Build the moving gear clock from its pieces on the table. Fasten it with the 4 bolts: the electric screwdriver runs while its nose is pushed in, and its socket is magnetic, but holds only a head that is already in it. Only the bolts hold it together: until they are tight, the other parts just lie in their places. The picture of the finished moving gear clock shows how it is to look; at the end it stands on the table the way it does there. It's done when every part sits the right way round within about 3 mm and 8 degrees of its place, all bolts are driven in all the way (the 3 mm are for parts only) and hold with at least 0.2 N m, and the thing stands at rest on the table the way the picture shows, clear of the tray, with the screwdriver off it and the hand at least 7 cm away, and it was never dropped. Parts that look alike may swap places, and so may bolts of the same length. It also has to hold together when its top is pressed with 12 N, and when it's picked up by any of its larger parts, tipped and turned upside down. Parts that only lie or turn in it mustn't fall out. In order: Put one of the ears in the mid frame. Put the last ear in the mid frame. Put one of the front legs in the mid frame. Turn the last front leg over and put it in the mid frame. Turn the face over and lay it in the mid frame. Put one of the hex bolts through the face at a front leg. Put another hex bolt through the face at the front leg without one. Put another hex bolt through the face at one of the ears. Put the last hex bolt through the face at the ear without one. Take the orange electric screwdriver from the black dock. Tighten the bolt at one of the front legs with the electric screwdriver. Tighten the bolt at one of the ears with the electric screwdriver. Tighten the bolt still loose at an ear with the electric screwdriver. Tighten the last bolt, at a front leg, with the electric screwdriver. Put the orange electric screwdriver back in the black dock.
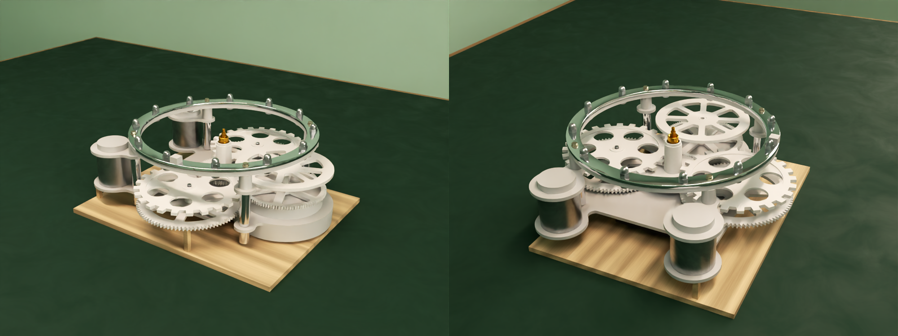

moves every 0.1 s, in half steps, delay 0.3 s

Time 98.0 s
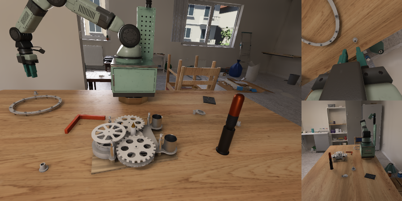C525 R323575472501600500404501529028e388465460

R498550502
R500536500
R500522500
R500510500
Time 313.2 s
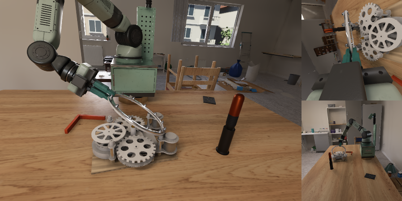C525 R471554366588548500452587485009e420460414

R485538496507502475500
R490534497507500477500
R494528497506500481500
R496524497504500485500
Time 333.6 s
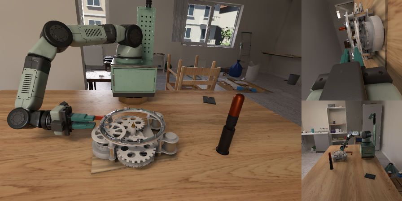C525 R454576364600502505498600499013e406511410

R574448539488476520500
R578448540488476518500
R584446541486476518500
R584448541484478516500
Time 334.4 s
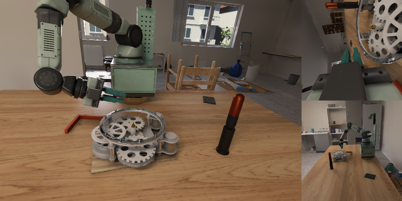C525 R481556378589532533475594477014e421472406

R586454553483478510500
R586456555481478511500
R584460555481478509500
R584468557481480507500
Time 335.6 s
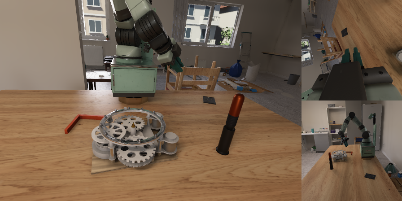C525 R536535414559565547482568429014e459435420

R578514570479478495500
R578518570479478493500
R576520573479478493500
R570524571479480493500
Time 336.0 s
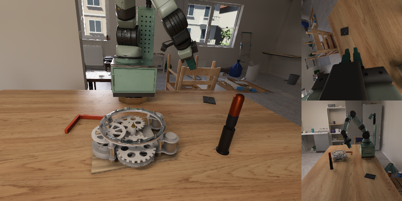C525 R553535428551573545495555417014e471432423

R568528572481480490500
R566534572482480488500
R566544572482480488500
R564552574482480488500
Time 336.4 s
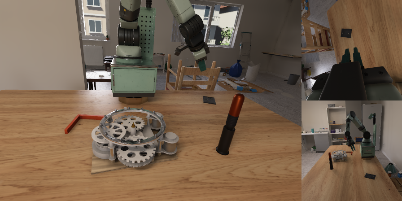C525 R570540444548577542512541410014e485434423

R560554575482480488500
R556560571484480486500
R553568564486482486500
R550580558488482485500
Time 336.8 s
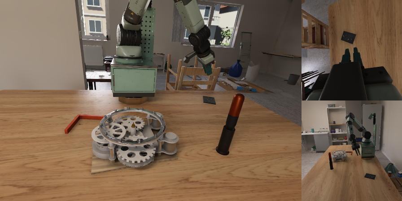C525 R584549460548579539529528408014e503442422

R547588552488484485500
R538592543490484487500
R529592536490486487500e555608487
R520588526492488489500
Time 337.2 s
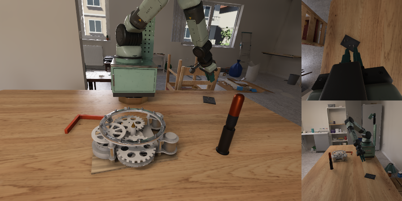C525 R596563475550578538545514412014e521456421

R512582517495490491500
R507568507497494494500
R503552504497496496500
R500538500
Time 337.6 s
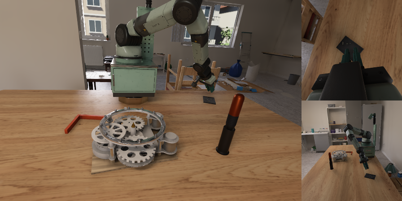C525 R603583483553576538555503416014e534478420

R500530498
R500516498
R500506500
hold
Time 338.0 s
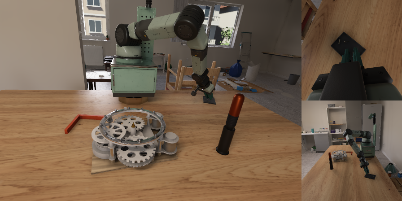C525 R603595484554575539558500419014e537491418

R500500500
hold
hold
hold
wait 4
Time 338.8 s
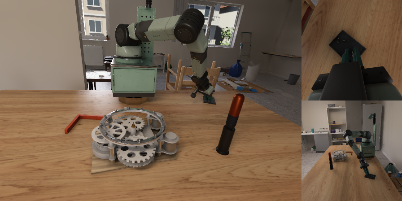C525 R604597484554575539558500418014e537493418

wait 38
R498506498
R496512497
R496510497
R498506498
hold
hold
R500502500
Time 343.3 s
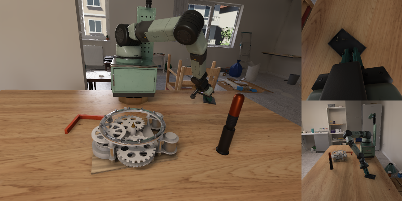C525 R603598484554575539558500418014e537495417

hold
hold
hold
hold
R500502500500500500486
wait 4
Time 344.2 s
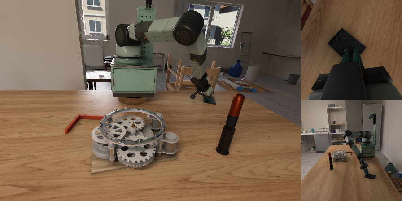C525 R603598484554574539558500419013e537495417

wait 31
R500494500
R500480500
R496460497506506503500
R486440488516518512500
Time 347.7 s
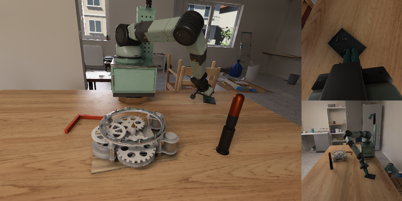C525 R603598484554574539558500419006e537495417

R472434471523528519500
R455436451527534523500
R443446437532536526500
R436454432532536528500
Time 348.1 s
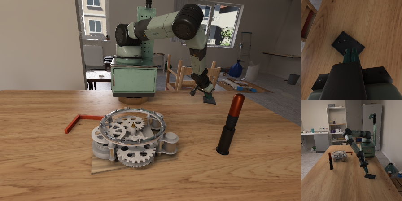C525 R601591482554575539553506415006e534488416

R430460431532538528500
R426466431530538526500
R425472433530536526500
R423478434530536526500
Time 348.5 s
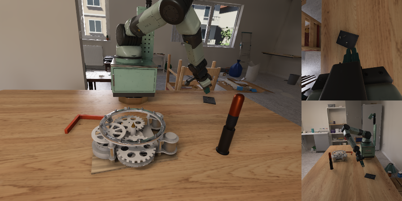C525 R590578470551576542525533409006e518475407

R425484435528536527500
R426486431526536529500
R428486431526536529500e456444520
R428484427526536529500
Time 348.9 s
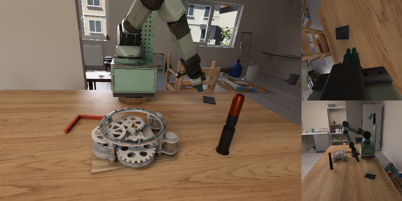C525 R573572455548576545491555417006e499466401

R427484423526536529500
R429488423526536529500
R429490425524536527500
R421490422524536529500
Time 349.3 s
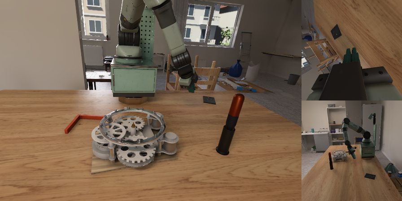C525 R557569440545576547458564436006e488455404

R420494426524536531500
R420498426524538531500
R424498429524536531500
R426496427524536531500
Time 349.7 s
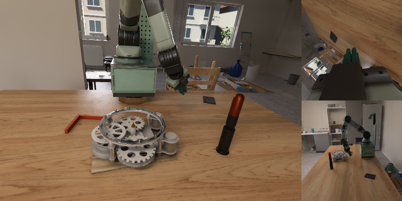C525 R541566424542576549430562464006e483448408

R428498427525538533500
R428504427523538533500
R430508431523538533500
R433514434523538533500
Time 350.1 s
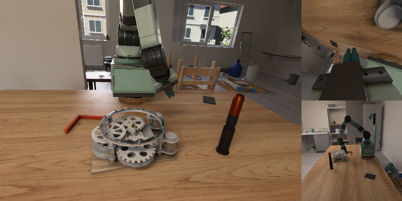C525 R524565408539576552412547497006e481447408

R445518447520534532500
R454518460516530528500
R468520474513526522500e512526484
R484522486508518515500
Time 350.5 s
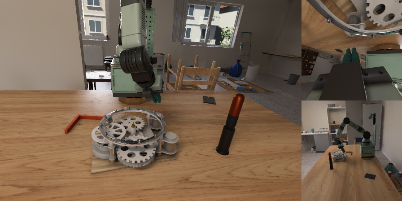C525 R509566393535576555407522530006e480452404

R493522495505510509500
R498518498
R500514500
R502506500
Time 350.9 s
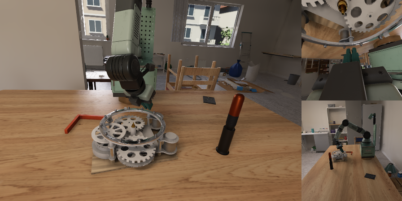C525 R502570387533576556413502549006e482458400

hold
hold
hold
hold
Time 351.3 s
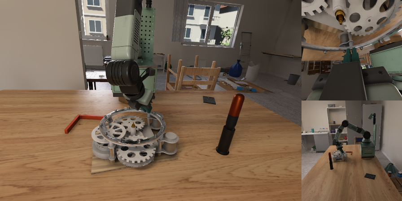C525 R501573386533576556414500550006e482461399

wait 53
R500502500
R498504502
R498504502
hold
hold
hold
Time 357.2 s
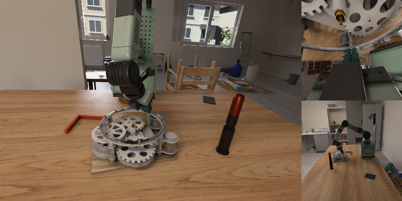C525 R501574387533576556413500550006e482461399

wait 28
R500504500
R502508502
hold
hold
hold
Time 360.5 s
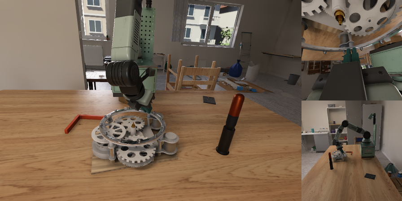C525 R501574387533576556414500550006e482461399

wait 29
R500500500500500500515
R500500500500500500506
hold
hold
hold
